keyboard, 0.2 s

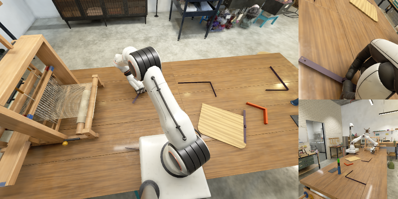R -65 779 574, 0 100 0, 85 0 -52, 0, tips 24 53 154, 26 77 157, 9 64 89, -14 61 80, -31 60 72. Base. Camera 789, 0 85 53, 100 0 0

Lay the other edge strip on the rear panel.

> d6 r17 w2 q2
